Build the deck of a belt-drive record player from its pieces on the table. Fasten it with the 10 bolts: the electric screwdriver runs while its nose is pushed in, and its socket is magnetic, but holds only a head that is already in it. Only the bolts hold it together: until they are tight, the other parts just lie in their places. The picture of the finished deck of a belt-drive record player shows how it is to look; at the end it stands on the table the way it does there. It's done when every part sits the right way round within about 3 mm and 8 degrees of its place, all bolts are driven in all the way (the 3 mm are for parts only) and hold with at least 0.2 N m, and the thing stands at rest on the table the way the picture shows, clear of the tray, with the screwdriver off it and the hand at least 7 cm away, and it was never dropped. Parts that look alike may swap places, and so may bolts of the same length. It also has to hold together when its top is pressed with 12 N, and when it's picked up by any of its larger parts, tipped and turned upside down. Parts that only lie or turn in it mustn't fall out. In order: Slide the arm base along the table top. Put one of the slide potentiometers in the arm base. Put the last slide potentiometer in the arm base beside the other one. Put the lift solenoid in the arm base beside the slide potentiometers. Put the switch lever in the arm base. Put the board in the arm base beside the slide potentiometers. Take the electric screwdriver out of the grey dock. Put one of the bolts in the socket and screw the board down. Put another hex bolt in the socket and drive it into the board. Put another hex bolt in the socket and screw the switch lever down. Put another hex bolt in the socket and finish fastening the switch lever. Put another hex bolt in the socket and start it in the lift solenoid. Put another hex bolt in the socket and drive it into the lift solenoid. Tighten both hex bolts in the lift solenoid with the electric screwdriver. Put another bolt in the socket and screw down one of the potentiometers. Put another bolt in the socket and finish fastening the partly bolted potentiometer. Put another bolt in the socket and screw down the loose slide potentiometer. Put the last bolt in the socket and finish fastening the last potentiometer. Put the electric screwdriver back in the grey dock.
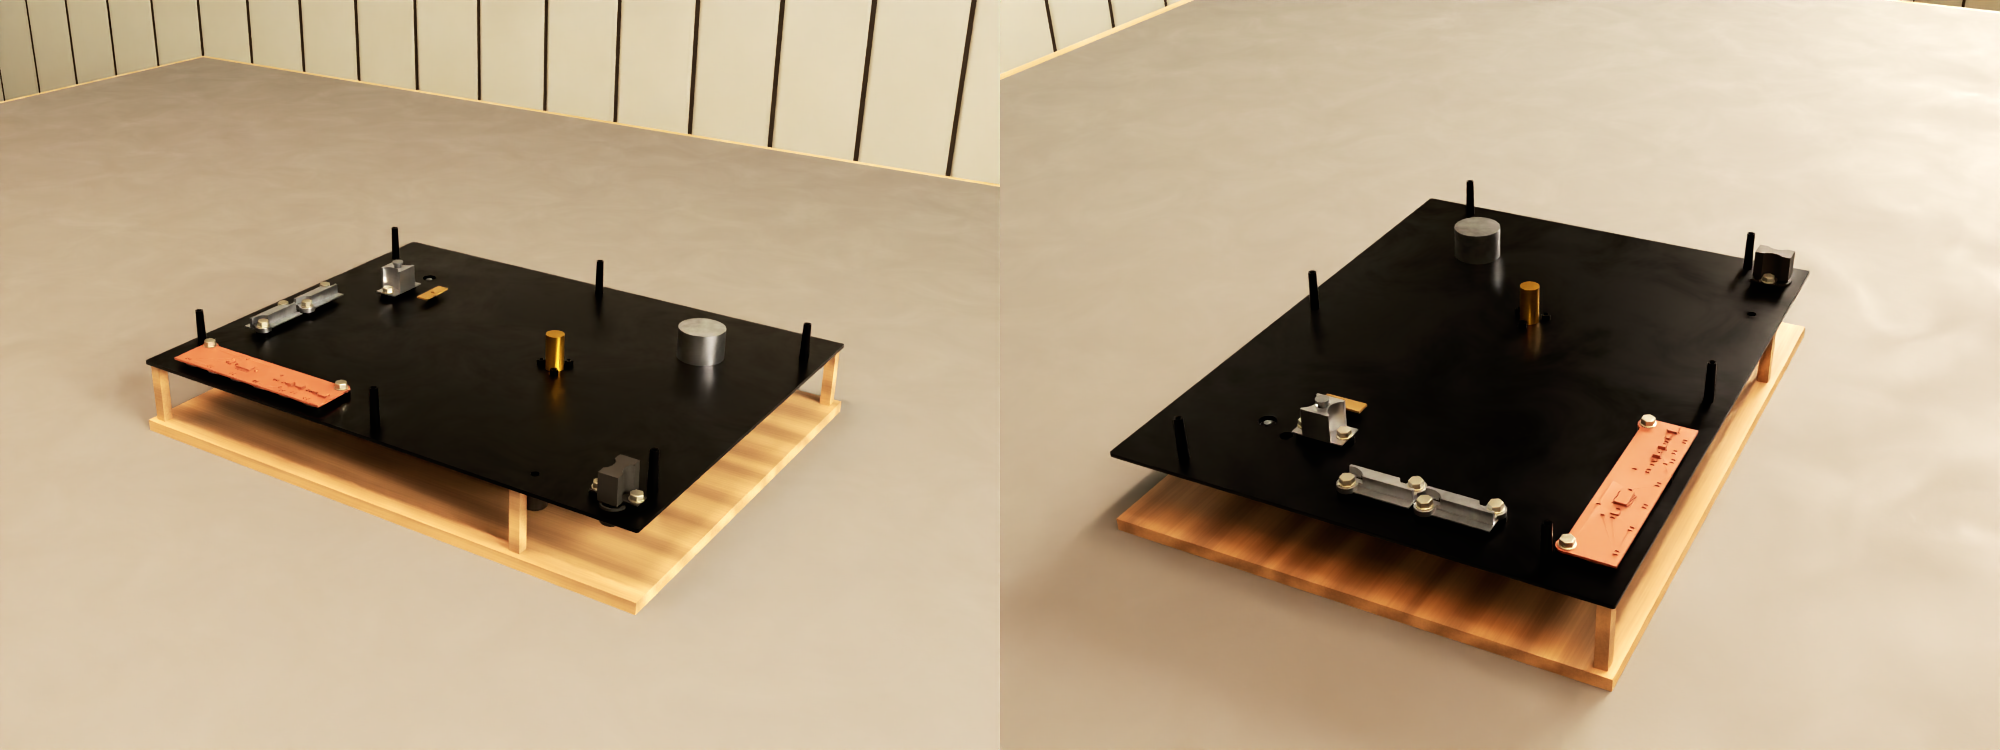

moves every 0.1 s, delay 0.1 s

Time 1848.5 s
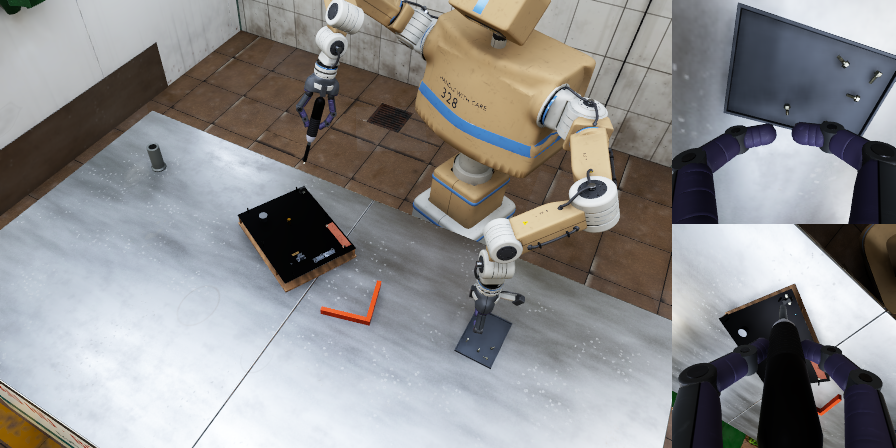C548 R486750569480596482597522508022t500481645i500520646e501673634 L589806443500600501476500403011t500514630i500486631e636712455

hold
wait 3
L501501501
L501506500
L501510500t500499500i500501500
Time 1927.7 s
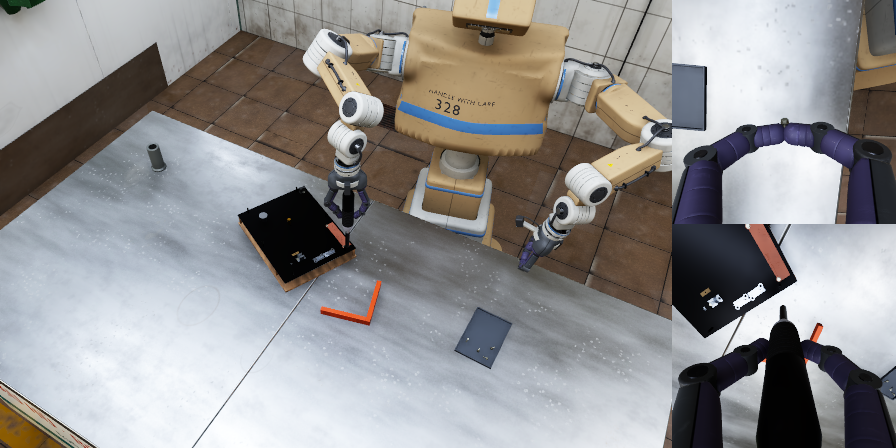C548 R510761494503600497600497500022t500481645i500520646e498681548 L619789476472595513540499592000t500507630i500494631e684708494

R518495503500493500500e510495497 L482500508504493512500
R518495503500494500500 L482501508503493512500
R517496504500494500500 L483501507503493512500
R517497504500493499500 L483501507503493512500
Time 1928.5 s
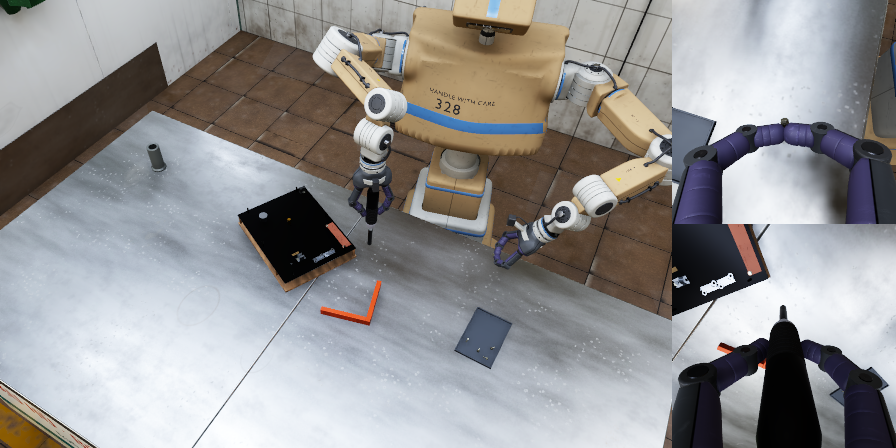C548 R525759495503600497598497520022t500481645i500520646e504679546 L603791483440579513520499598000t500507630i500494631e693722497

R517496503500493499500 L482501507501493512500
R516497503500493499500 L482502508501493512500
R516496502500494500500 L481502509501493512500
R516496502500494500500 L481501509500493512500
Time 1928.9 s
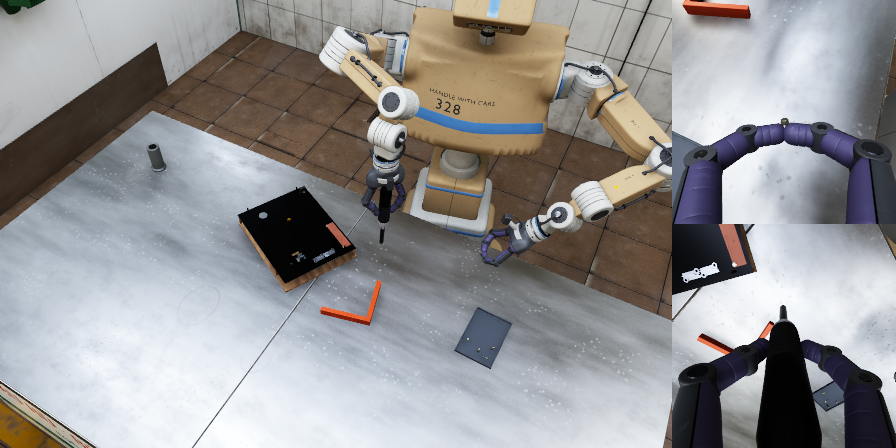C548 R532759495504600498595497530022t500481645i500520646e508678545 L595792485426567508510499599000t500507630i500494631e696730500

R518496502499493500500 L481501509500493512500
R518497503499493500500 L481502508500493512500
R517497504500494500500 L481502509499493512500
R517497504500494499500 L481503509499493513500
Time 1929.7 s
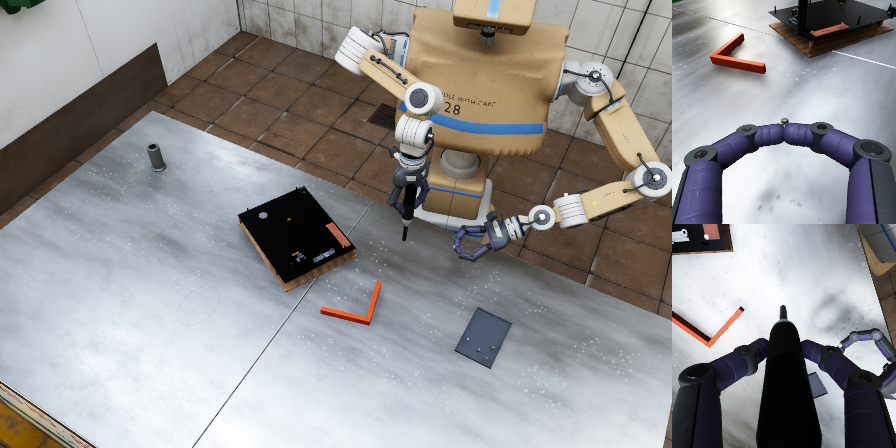C548 R547757496504600498588497547022t500481645i500520646e518677543 L578794492408538491490499600000t500507630i500494631e694751507

R517497503500495499500 L481502510497492512500
R516499503500496500500 L482502509497493512500
R514500503500497500500e512499498 L481503508497493512500
R512501504499498500500 L480503508497493511500
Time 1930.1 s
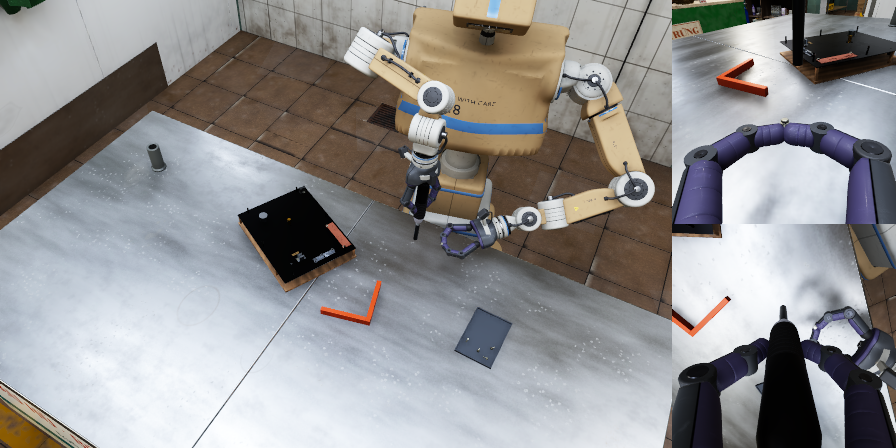C548 R554757496505600499584496554022t500481645i500520646e523677542 L570795495404521480480500598000t500507630i500494631e689763514

R510502505499499500500 L481502508497493510500
R509502505500499499500 L483501509497493510500
R508501504 L487500507497495508500
R507501503500499500500 L491500504498497505500
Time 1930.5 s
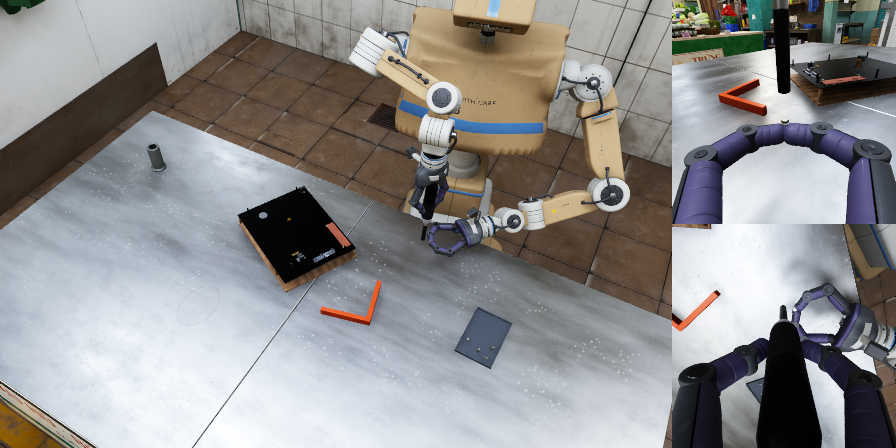C548 R559758497505600499583496555022t500481645i500520646e524677541 L563796498405506471471500596000t500507630i500495631e681772522

R506501503 L495499502499498502500e492504501
R505501503
R503500503
hold
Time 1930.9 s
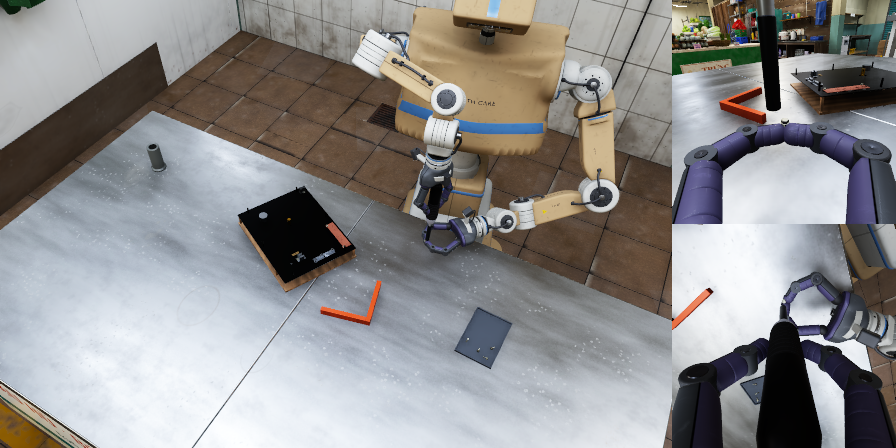C548 R562760498505600499583496556022t500481645i500520646e526678541 L561796498405503468468500595000t500507630i500495631e679773522

R500498502
hold
hold
hold
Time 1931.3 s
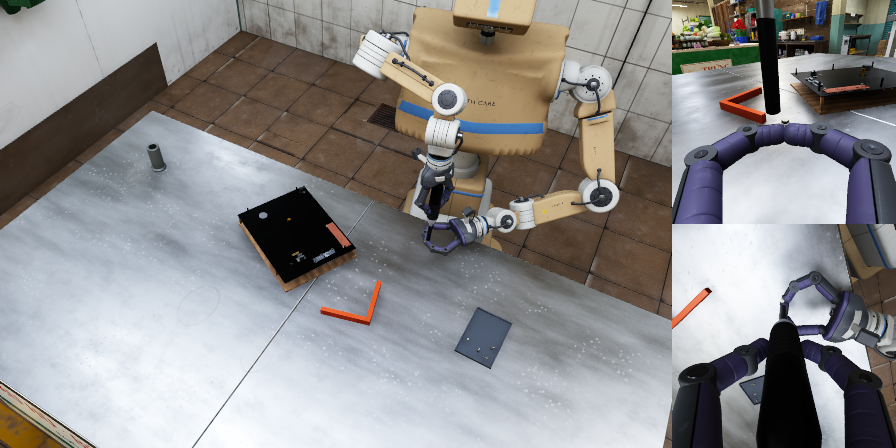C548 R562760498505600499583496556022t500481645i500520646e526678541 L561796498405503468468500595000t500507630i500495630e679773522

hold
hold
hold
hold
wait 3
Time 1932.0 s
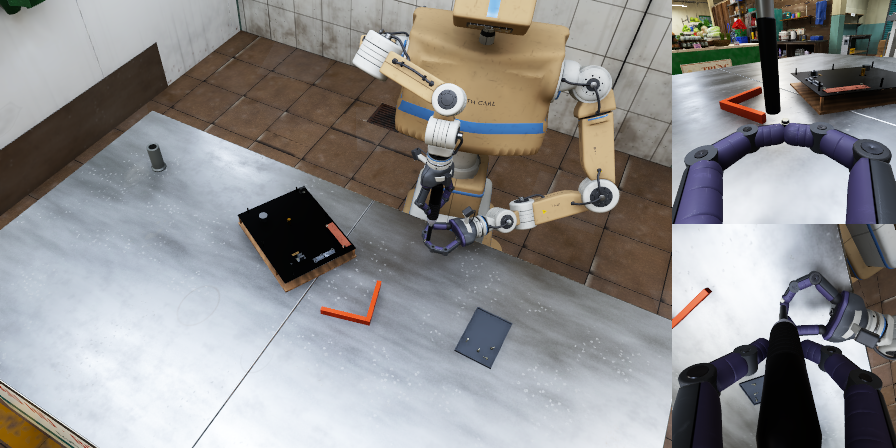C548 R562760498505600499583496556022t500481645i500520646e526678541 L561796498405503468468500595000t500507630i500495630e679773522

hold
hold
hold
hold
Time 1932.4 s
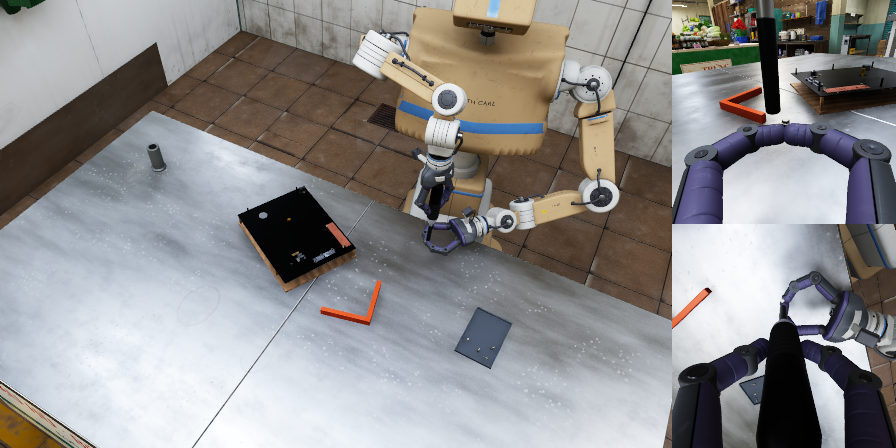C548 R562760498505600499583496556022t500481645i500520646e526678541 L561796498405503468468500595000t500507630i500495630e679773522

hold
hold
hold
hold
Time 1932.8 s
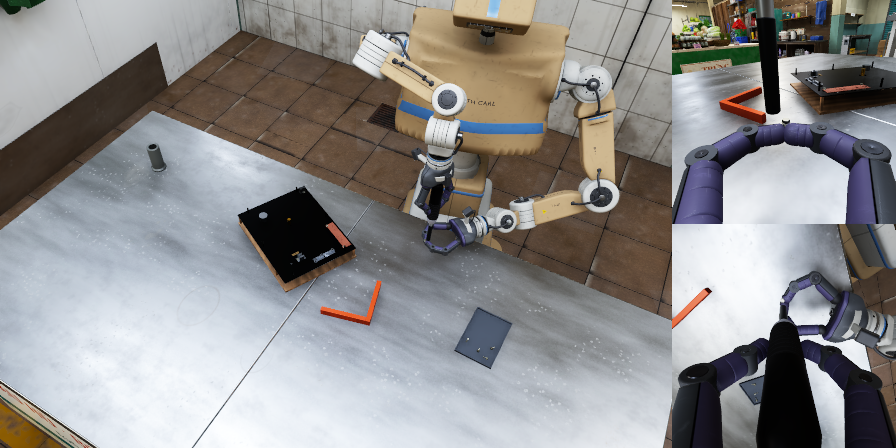C548 R562760498505600499583496556022t500481645i500520646e526678541 L561796498405503468468500595000t500507630i500495630e679773522

hold
hold
hold
hold
hold
hold
hold
hold
hold
hold
hold
hold
hold
hold
hold
hold
hold
hold
hold
hold
hold
hold
hold
hold
hold
hold
hold
hold
hold
hold
hold
hold
hold
hold
Li500508495
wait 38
Lt500496498
hold
hold
hold
hold
hold
hold
hold
hold
hold
hold
hold
hold
hold
hold
hold
hold
hold
hold
hold
hold
hold
hold
hold
hold
hold
hold
hold
hold
hold
hold
hold
hold
hold
hold
hold
hold
hold
R498498503500504500500
R496499506500510500500
R495500507500510500500
R496501505500507500500
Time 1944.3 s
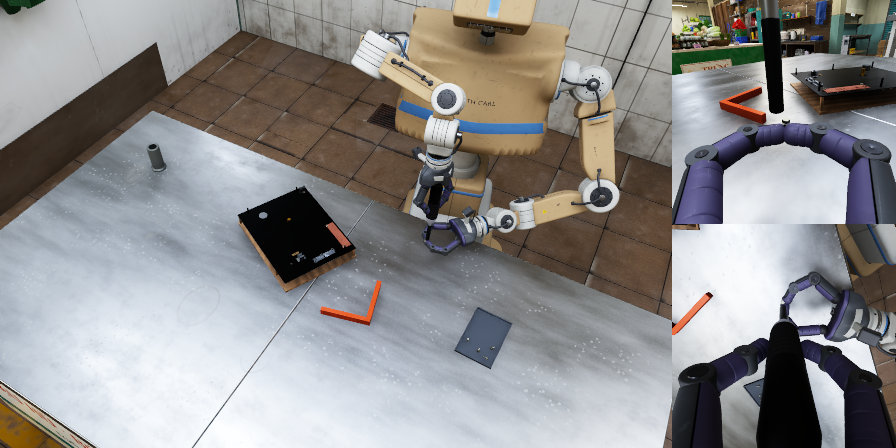C548 R561760499505600498587496548022t500481645i500520646e523678541 L561796498405503468468500595000t500507630i500495630e679773522

R498500503500504500500
hold
R500498502
hold
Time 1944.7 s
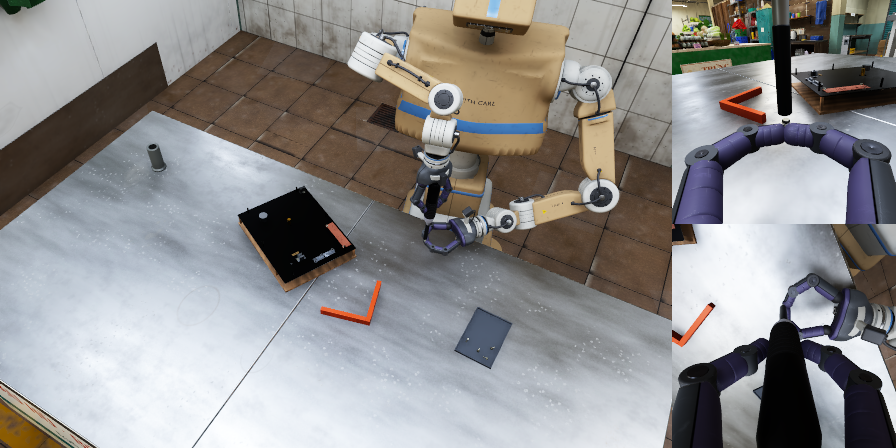C548 R560761500505600498590497544022t500481645i500520646e523679541 L561796498405503468468500595000t500507630i500495630e679773522

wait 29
R499499502
hold
R499500502
R499501502
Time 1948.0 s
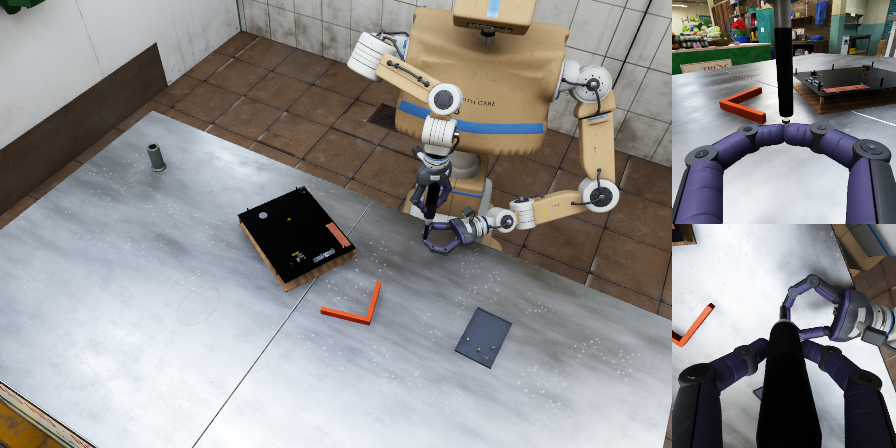C548 R560761500505600498590497544022t500481645i500520646e522679541 L561796498405503468468500595000t500507630i500495630e679773522

R499501502
R500501502
hold
R500498501
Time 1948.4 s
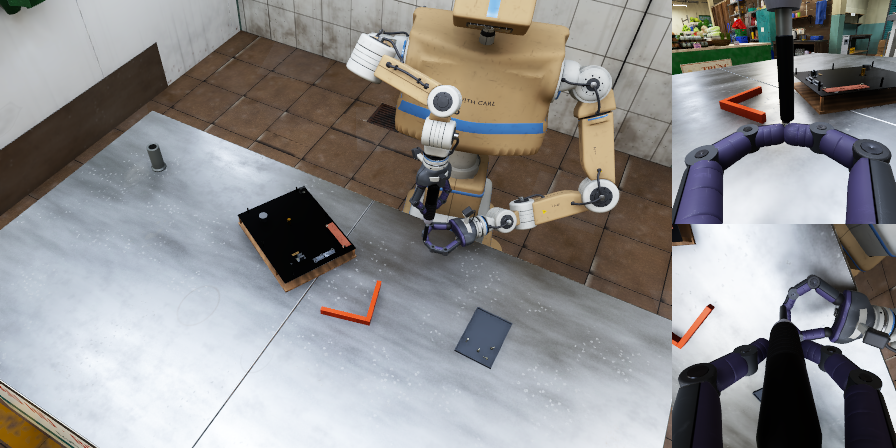C548 R560762500505600498590497544022t500481645i500520646e522680540 L561796498405503468468500595000t500507630i500495630e679773522

R499497501
hold
hold
R500498502
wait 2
R500499502500497500500
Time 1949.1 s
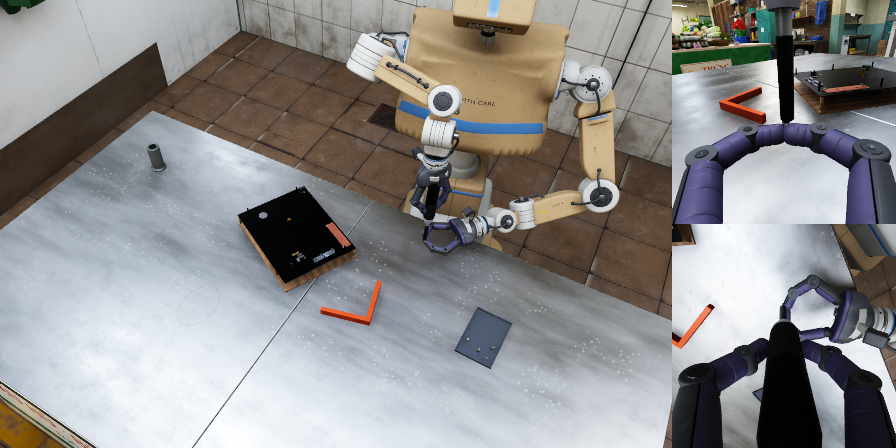C548 R560762500505600498590497544022t500481645i500520646e522679540 L561796498405503468468500595000t500507630i500495630e679773522

R499499502500494500500
R499499502500493500500
R499499501500494500500
R500499501500500500500
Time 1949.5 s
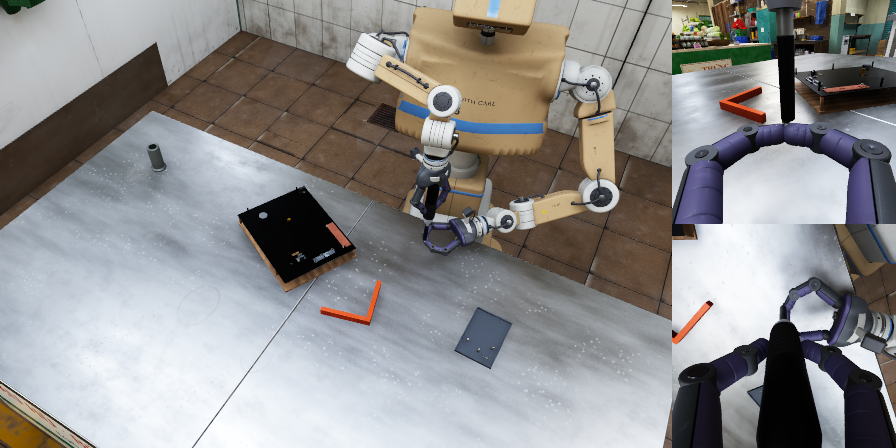C548 R560762500505600499586496551022t500481645i500520646e522679540 L561796498405503468468500595000t500507630i500495630e679773522

R500499501500506500500
R500499502499509500500
R500499502499509500500e501499500
R500499502500509500500
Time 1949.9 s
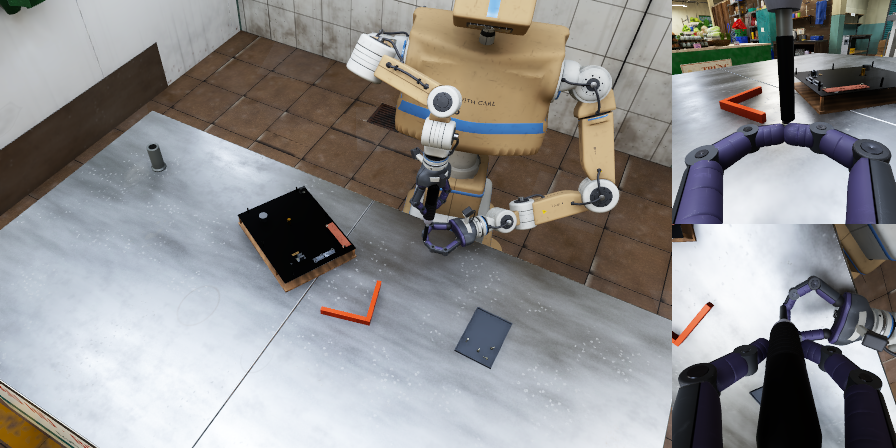C548 R560762500505600498590497544022t500481645i500520646e522679540 L561796498405503468468500595000t500507630i500495630e679773522

R500499502500508500500e503498501
R500499502500503500500 L500498501
R499498502500497500500
R499498502500493500500 Li500509494
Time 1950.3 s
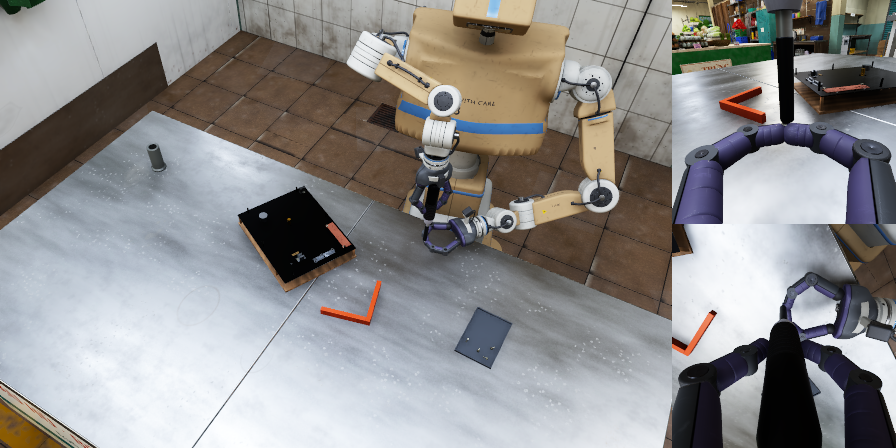C548 R560762500504600498593497537022t500481645i500520646e522678541 L561796498405503468468500595000t500507630i500495631e679773522

R500498501500493500500 Li500508495
R500499501
hold
R499498502500499500500
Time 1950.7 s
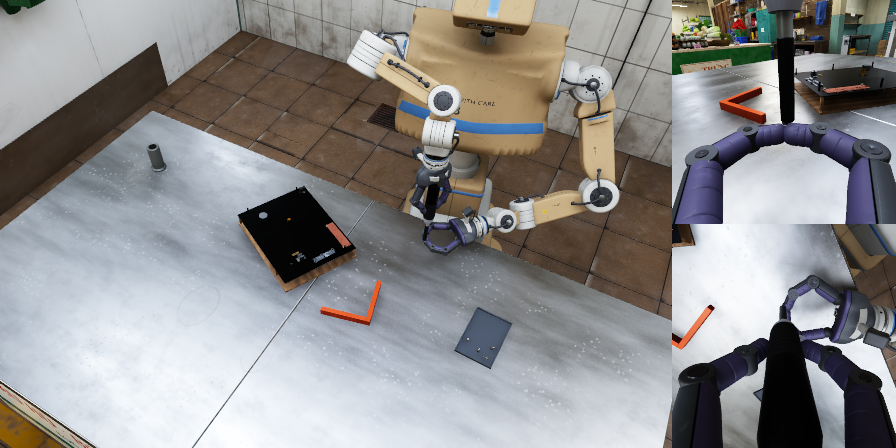C548 R560762500505600498590497543022t500481645i500520646e522678541 L561796498405503468468500595000t500507630i500495631e679773522

Lt500497499i500507496
Lt500498499i500506496
hold
hold
Ri500459476
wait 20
R500497501
R500495501
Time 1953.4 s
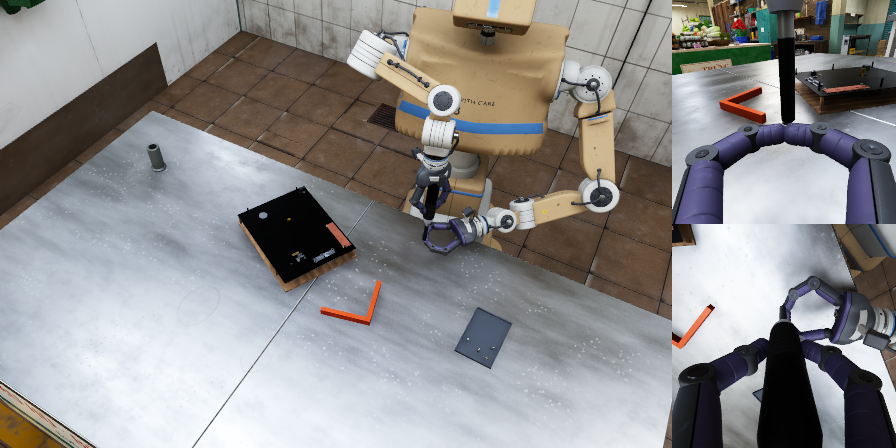C548 R560762500505600498590497544022t500481645i500520646e522678541 L561796498405503468468500595000t500507630i500495631e679773522

R500493501
R501492500
R502493498
R502494497
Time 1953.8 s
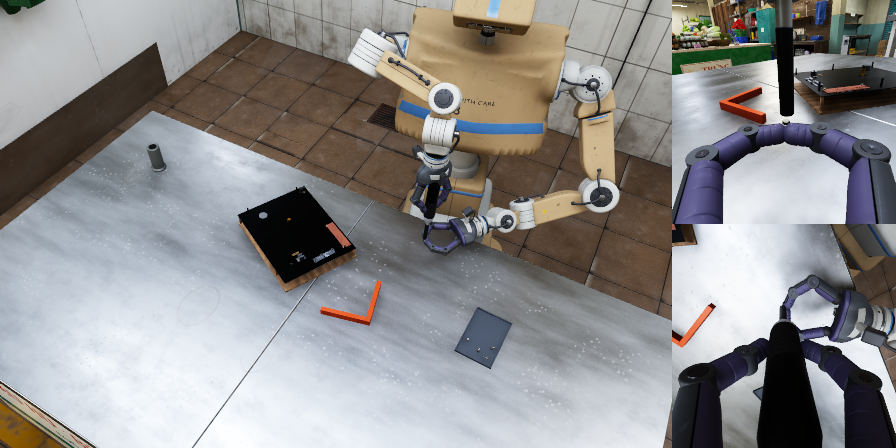C548 R560760500505600498590497544022t500481645i500520646e524677542 L561796498405503468468500595000t500507630i500495631e679773522

hold
R499497501
hold
hold
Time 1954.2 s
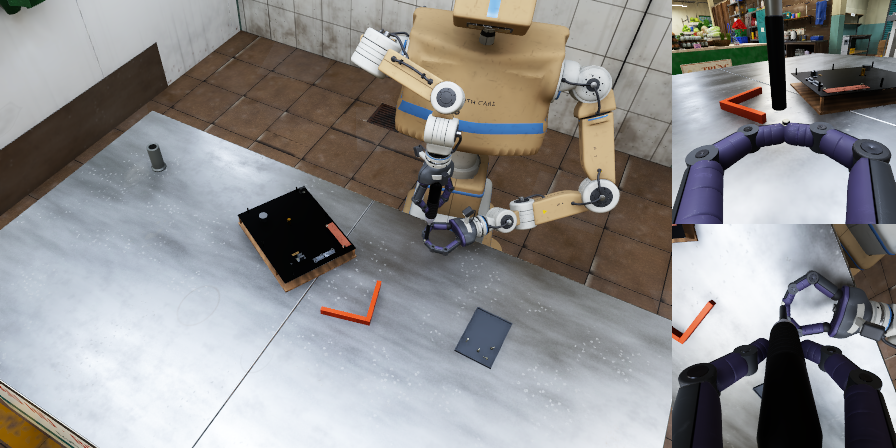C548 R561759499505600498590497544022t500481645i500520646e524677542 L561796498405503468468500595000t500507630i500495631e679773522

hold
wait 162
R499501503
R499503505
R499503504
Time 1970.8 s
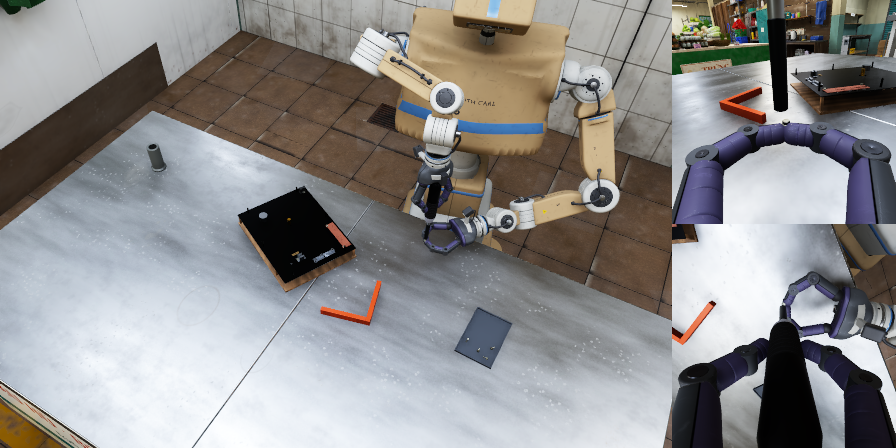C548 R561760500505600498590497544022t500481645i500520646e524677541 L561796498405503468468500595000t500507630i500495631e679773522

R499502503
hold
hold
hold
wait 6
